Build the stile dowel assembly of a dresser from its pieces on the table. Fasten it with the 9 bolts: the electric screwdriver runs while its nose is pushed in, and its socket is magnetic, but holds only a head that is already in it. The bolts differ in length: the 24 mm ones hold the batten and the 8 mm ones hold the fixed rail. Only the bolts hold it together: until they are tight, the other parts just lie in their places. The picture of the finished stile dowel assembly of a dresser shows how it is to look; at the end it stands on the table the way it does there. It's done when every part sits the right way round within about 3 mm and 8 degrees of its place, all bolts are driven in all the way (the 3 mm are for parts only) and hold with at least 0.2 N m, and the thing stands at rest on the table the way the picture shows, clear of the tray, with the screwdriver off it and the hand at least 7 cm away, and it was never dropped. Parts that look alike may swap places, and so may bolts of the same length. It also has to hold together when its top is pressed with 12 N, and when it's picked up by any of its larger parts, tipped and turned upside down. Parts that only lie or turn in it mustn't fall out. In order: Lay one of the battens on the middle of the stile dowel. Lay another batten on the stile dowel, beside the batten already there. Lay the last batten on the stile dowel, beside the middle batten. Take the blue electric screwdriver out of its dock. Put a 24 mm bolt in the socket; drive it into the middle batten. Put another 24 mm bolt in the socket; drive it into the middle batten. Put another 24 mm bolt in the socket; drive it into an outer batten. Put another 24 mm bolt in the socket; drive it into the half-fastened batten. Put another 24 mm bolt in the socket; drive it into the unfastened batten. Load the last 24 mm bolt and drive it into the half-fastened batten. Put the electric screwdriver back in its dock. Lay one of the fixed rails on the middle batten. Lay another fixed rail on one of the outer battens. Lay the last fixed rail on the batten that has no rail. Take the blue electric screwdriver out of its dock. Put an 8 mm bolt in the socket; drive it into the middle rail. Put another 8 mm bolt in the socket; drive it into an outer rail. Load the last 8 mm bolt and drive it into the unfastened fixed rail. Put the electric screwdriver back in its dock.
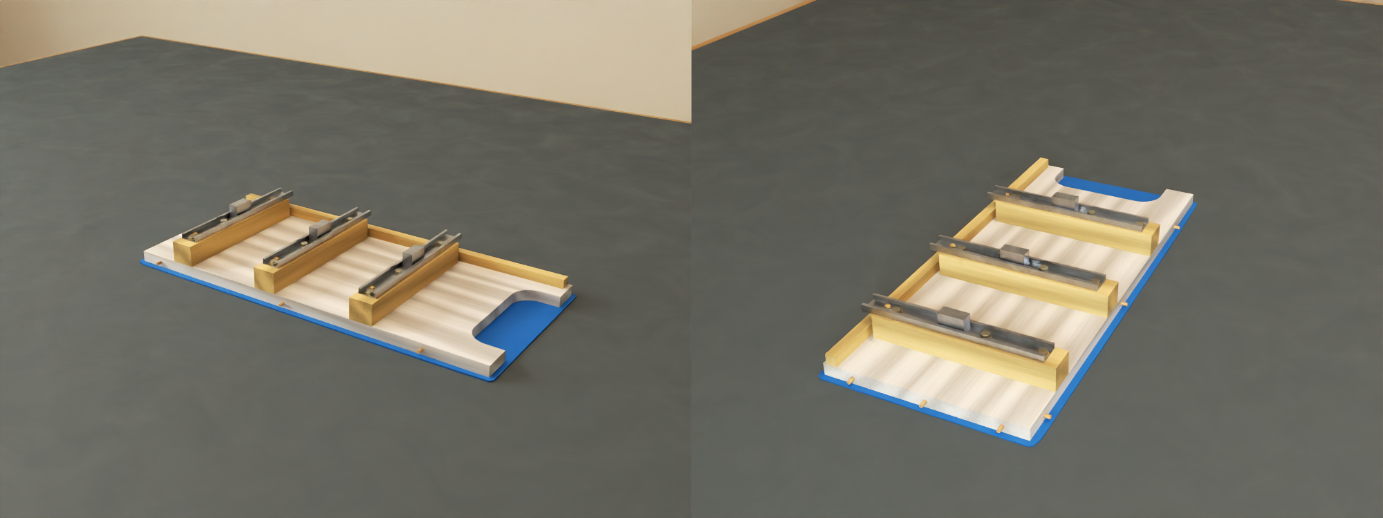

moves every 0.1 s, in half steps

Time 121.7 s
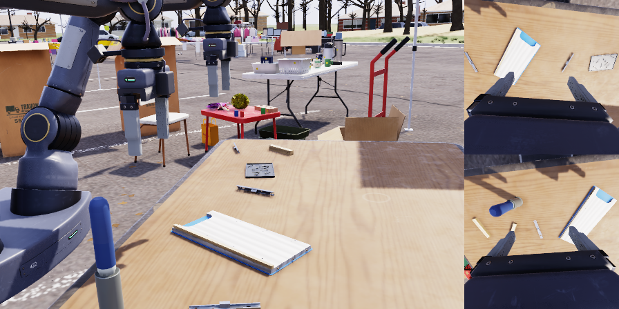C516 R460549434499600500523500597110e386479411 L489540525500600500522500598110e412482541

R497498500 L497498500
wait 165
R499500498500500500460
R501504494500502500460
R507512489500504500460
R516528476500508500500
R526544465500512500500
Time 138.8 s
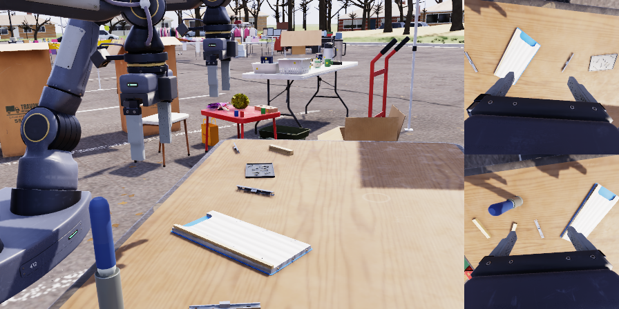C516 R462552431499600500525501597097e388479411 L489540525500600500522500598110e412482541

R535558455500516500460
R540564451502518499460
R543570446500520497468
R540568445499520498500
R542566444500522500500
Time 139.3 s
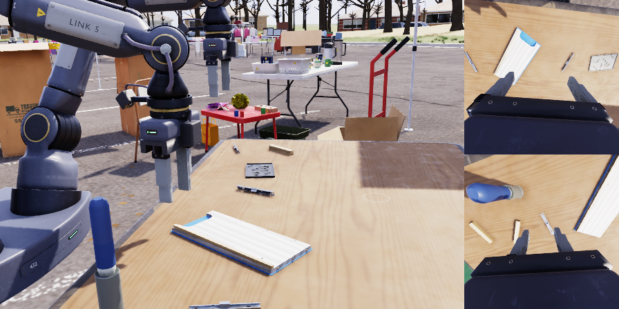C516 R472569419499600500540501591043e399484411 L489540525500600500522500598110e412482541

R545568444500522500500
R543566446499520498500
R546570446500520497500
R545570444500520497500
R540572445500520500500
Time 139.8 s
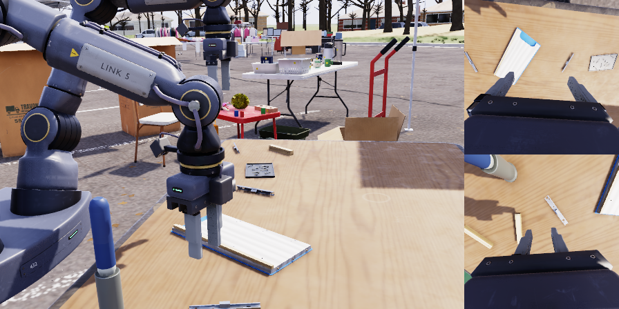C516 R484587405499600500557500582038e414494409 L489540525500600500522500598110e412482541

R537566451500518500500
R534558453499516498500
R526540465500512497500
R516526479499508498500
R508510491
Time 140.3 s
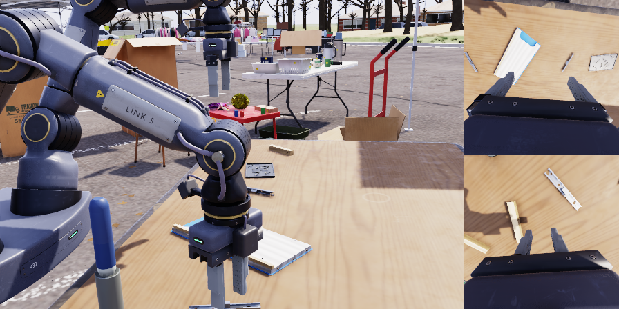C516 R492600395499600500567500574038e424505406 L489540525500600500522500598110e412482541

R500504497500502500500
hold
hold
hold
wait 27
R496498495
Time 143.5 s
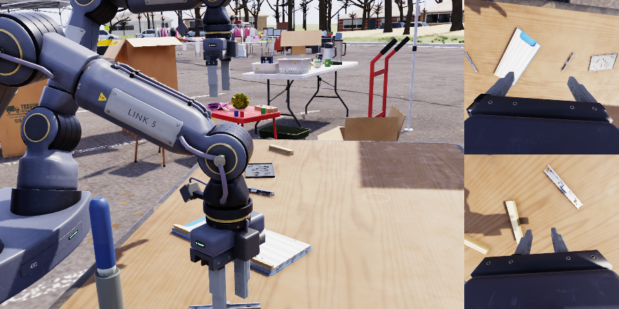C516 R493601394499600500567501574038e424506405 L489540525500600500522500598110e412482541

R495500488
R489506475
R484514462
R477522451
R475532445
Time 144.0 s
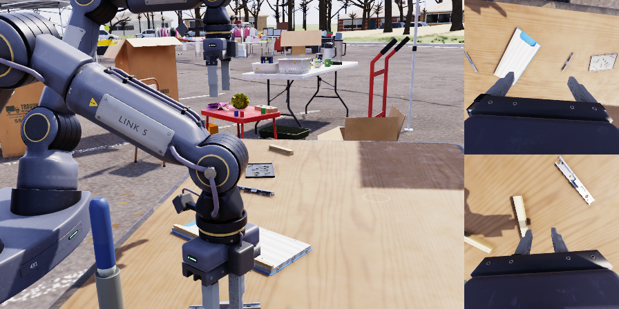C516 R490604387499600500567500574038e423506402 L489540525500600500522500598110e412482541

R476538450
R479544453
R483542464
R489538478
R494532490
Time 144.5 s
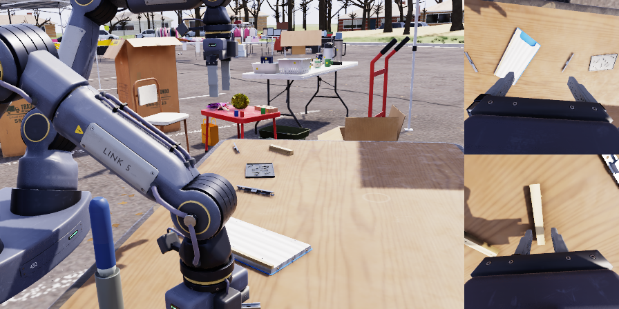C516 R485614377499600500567500574038e424510395 L489540525500600500522500598110e412482541

R496528495
R499518498
R498510501
R498504501
hold
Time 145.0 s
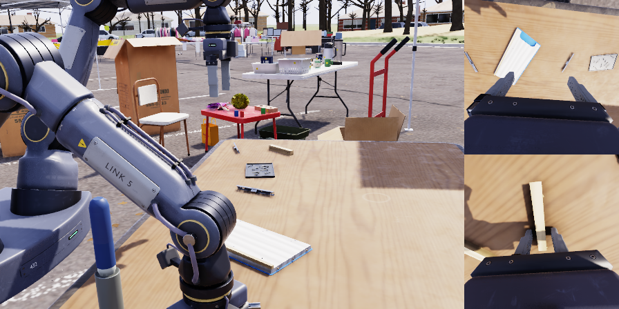C516 R485619376499600500567500574038e426513395 L489540525500600500522500598110e412482541

hold
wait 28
R499498498499500498462
hold
hold
hold
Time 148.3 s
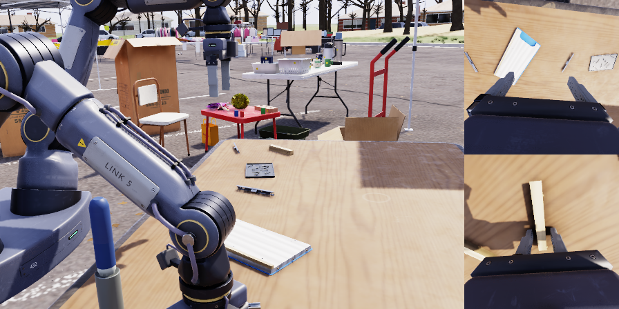C516 R485619376500600500567500574036e426512395 L489540525500600500522500598110e412482541

hold
hold
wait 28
L497500497500500500460
R498494501 L494502490496500501460
R498486501 L491506476490502501460
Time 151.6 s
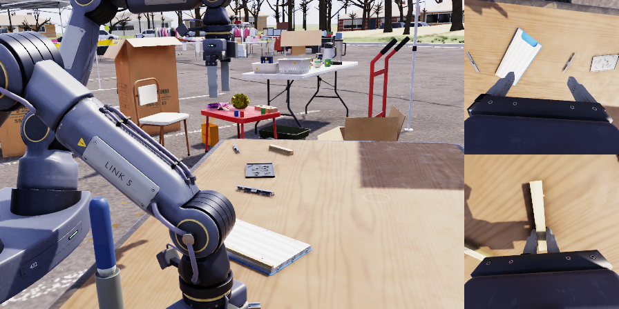C516 R485619376500600500567501574017e426512395 L488540524499600499522501597109e412482541

R498472501 L481516456481502503460
R501462502502498499500 L475526435473504505460
R510452512503494497500 L468532415464504507460
R522446523505492496500 L467534405458504506468
R533442540508486494500 L466534400457504507500
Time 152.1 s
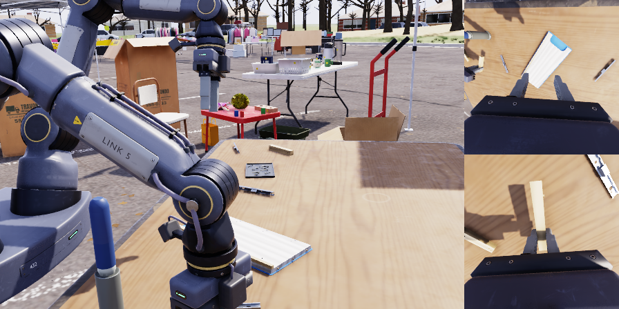C516 R489607379502600502564497577017e423508396 L482548504494595470525531592044e410482543

R538442552509480489500 L468532402457506507500
R528440562511478488500 L468532396455506506500
R512440568511478488500 L467532395454504504500
R492440572510478487500 L463532396455504506500
R478440573508478488500 L462532399457504505500
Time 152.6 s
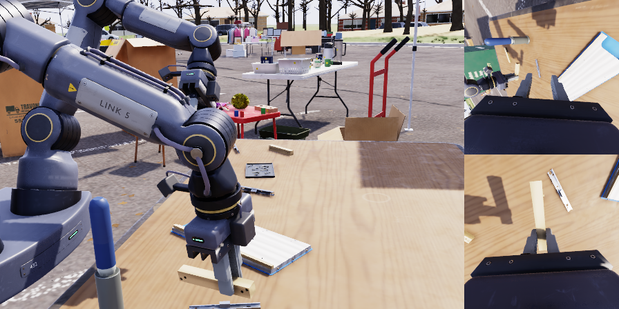C516 R492592396511599512547484587017e417501398 L473557477487576437525564572038e413483543

R465440576508478488500 L465532399454504504500
R458448571508480488500 L468530402456502503500
R448452569508482488500 L466530400454502504500
R440458563505484491500 L466528406456502503500
R434460558505486491500 L467530410459502503500
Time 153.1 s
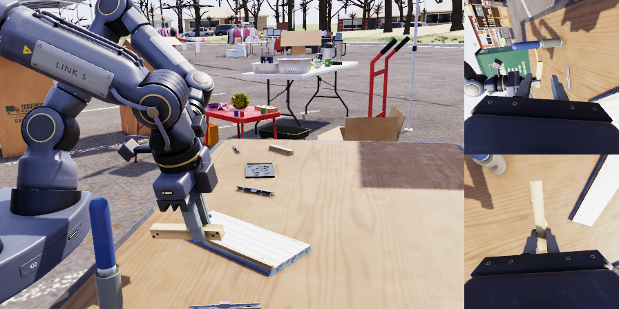C516 R480580414519596520530475592017e402488399 L465565452482546413524588541038e425490544

R431464555505486491500 L471528415463502502500
R434468549504488492500 L475522427473502502500
R442472549503488495500 L477518438482500500500
R457478533502492496500 L482510460492500499500
R474486522 L489504478
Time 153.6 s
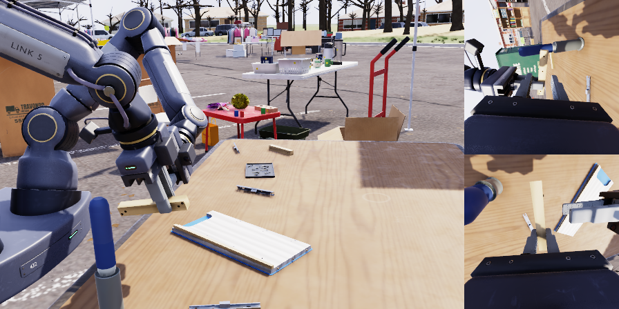C516 R467573425523594524520471594017e386481398 L460570437481530406523594525038e440501542

R486492512502498499500 L497500490
hold
hold
hold
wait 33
L496500495
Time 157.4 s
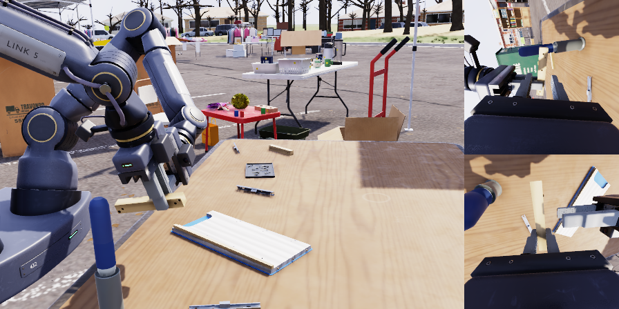C516 R466573426523594525519470594017e384481398 L459570436481530406523594525038e441501542

L495502488
L493506480
L492508475
L493508472
L494508474
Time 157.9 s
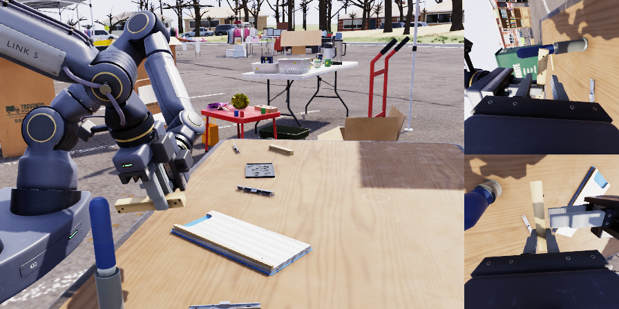C516 R466573426523594525519470594017e384481398 L458572431481530406523594525038e444503539

L492506478
L493504482
hold
L498500494
L499500498500500500462
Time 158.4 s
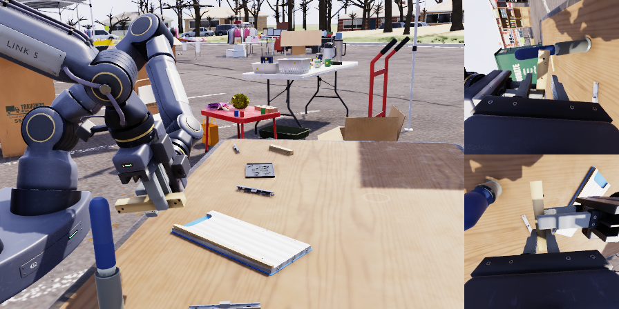C516 R466573426523594525519470594017e384481398 L458573427481530406523594525038e446505537

hold
hold
hold
hold
hold
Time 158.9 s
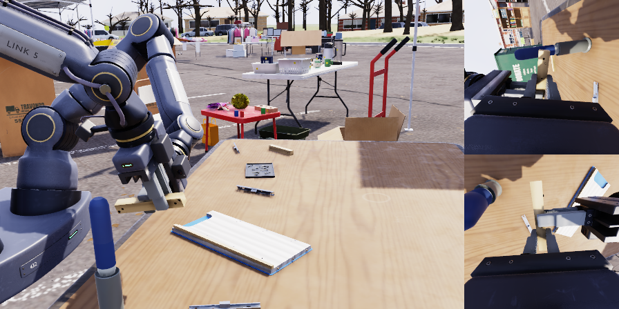C516 R466573426523594525519470594017e384481398 L458573427481530406523594525018e446505537

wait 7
R497498500500500500522
hold
hold
hold
hold
hold
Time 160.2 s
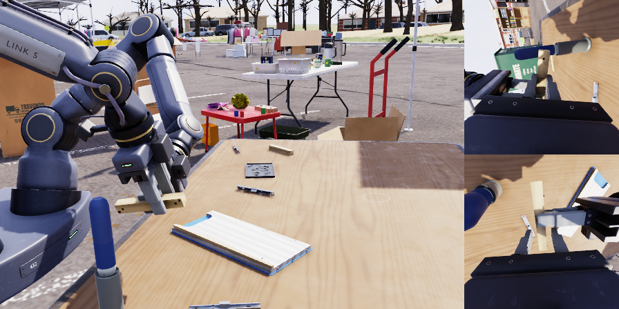C516 R466573426523594525519470594039e384481398 L458573427481530406523594525018e446505537

hold
R497492500
R495484497
R492470494
R487460487498500501500 L498500501500500497500
R479450478495500504500 L504504505504502492500
